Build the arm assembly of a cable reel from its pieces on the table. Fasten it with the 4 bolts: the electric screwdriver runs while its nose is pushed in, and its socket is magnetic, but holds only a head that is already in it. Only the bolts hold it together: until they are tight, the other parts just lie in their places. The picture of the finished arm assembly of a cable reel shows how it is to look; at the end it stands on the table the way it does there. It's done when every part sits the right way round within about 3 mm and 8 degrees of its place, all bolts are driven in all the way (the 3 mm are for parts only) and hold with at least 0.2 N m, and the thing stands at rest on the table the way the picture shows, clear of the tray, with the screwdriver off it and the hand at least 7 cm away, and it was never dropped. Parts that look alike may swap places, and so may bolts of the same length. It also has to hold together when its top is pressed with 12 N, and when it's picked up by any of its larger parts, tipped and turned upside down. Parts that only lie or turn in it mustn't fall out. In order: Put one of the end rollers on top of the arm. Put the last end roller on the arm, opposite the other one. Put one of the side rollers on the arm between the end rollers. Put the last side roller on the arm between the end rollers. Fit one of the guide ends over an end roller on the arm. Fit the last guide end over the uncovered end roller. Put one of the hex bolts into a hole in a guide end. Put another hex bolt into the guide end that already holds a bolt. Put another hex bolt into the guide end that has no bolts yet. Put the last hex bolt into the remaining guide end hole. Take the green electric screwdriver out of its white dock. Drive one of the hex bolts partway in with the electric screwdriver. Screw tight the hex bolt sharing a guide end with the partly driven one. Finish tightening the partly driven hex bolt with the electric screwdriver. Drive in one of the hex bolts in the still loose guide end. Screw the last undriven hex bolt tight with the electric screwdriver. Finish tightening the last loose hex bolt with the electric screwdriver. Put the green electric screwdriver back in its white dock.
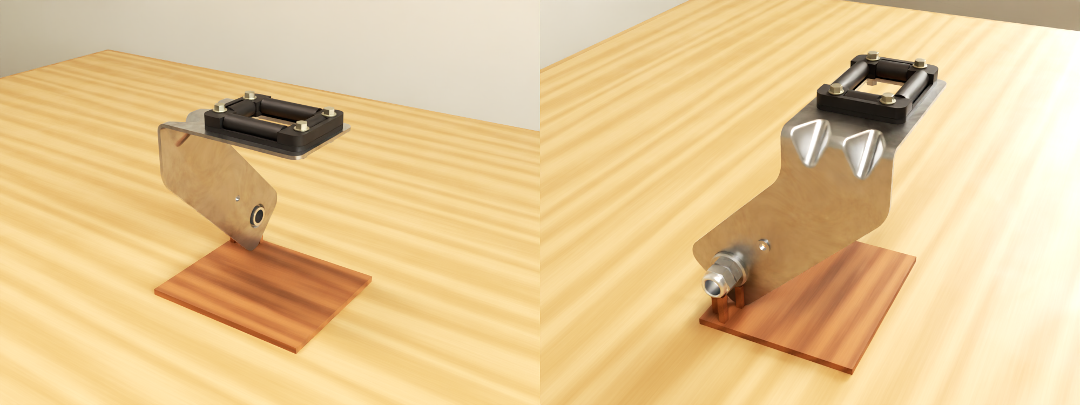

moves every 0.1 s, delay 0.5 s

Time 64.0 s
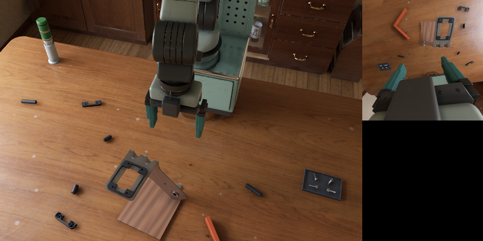C550 R498662379500600500403500526094e508570453

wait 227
R497500500500501500500
R488500501500504500500
R476500501500508500500
R463503502500512500500
R455507504500516500500
R451513503500518500500
R450518502500519500500
R452524503500519500500
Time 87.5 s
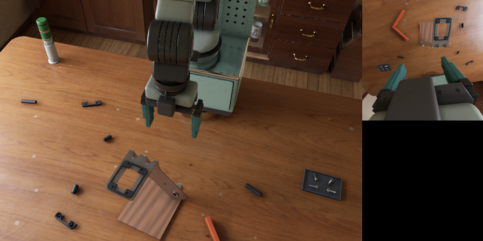C550 R495662379500600500405500530094e507570453

R456528504500519501500
R459533506500520501500
R462536506500521500500
R467538506500520500500
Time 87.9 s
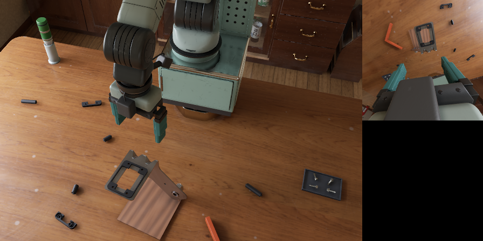C550 R473667381500600500416500555094e501573449

R470541506500520500500
R472543507500519501500
R474543506499518501500
R475545506499518500500
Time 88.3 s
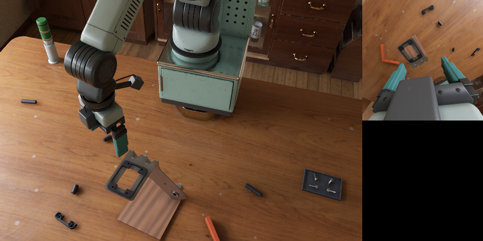C550 R455681383500600500437500577094e493579440

R477544505500517500500
R477545506500517500500
R477545506500517501500
R476546507500517501500
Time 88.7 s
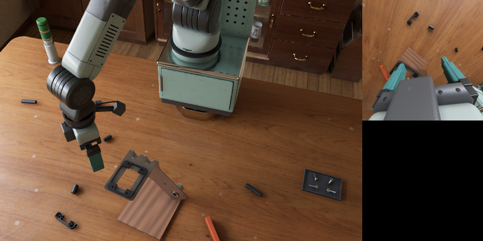C550 R444697385500600500458500591094e487585433

R478544507500516500500
R481538505499515500500
R485532503499513501500
R493521501500508501500
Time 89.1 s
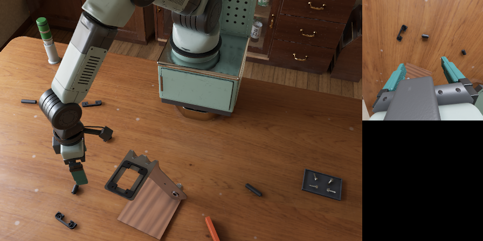C550 R433716388500600500484500599094e477597425

R497514501500504500500
R499507500
hold
hold
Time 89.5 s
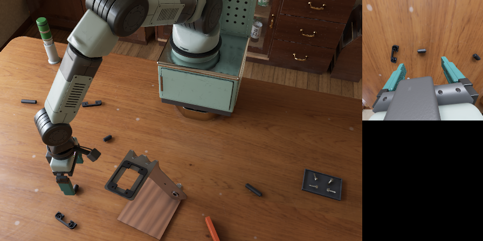C550 R424734390500600500507500600094e468611419

hold
hold
hold
hold
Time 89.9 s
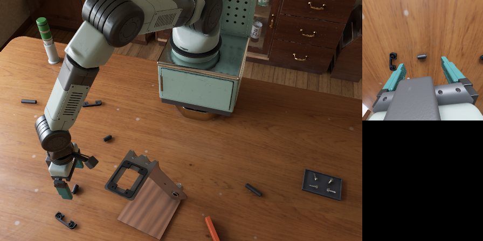C550 R423739391500600500513500599094e465616418

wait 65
R500500500500500500492
R499507500500501500500
R498515499500502500500
R497518499500502500492
R498516499
R499513500500501500492
R500511501
R500508500500500500492
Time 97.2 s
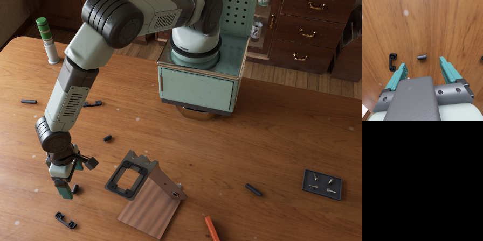C550 R423741391500600500513500599086e465617417

R500506500
R500504500500500500492
hold
R500500499500500500496
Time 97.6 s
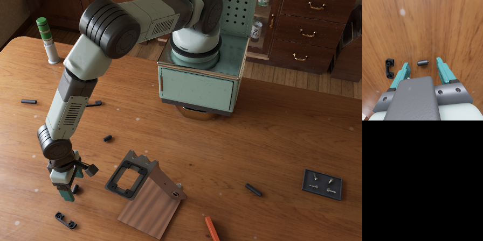C550 R422748390500600500515500599070e463623416

R500500500500500500492
R500500500500500500492
R500500500500500500492
R500500500500500500492
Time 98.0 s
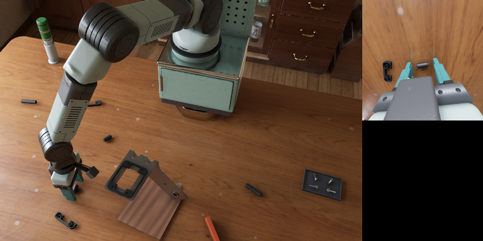C550 R422750390500600500515500599054e462625415

R500500500500500500492
R500500500500500500492
hold
hold
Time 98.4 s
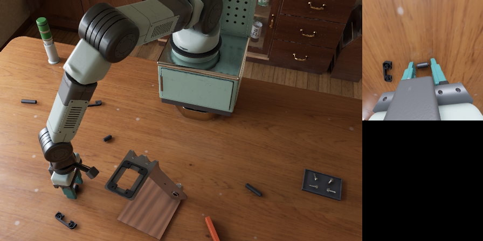C550 R422750390500600500515500599038e462625415

R500500500500500500492
hold
hold
hold
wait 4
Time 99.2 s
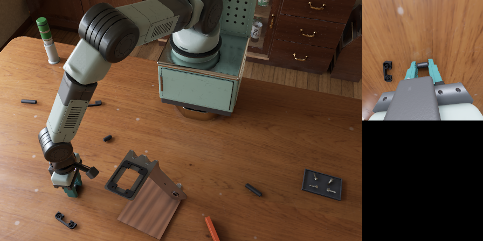C550 R422750390500600500515500599031e462625415

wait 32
R500498500
R500495500
R500491500
R500487500
R503480498500497500500
R508470495500491500500
R513463492500486500500
R516460490500481500500
R518458489500479500500
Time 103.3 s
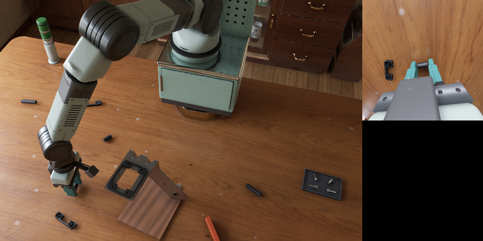C550 R422748390500600500515500599031e463622416

R520458488501478500500
R521459488501478500500
R521458487500476500500
R521461487500475499500
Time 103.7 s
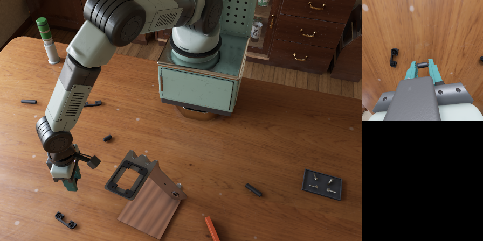C550 R425736388500600500503500600031e467614418

R524465487501475499500
R527469486501476500500
R531472483500478500500
R536479480500480500500
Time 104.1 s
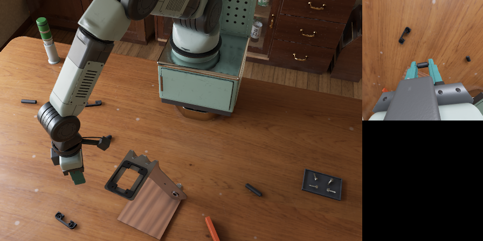C550 R435716383499600500467500594031e477598424

R538489479500480500500
R534497480500481500500
R528503483500482500500
R517507490500487499500
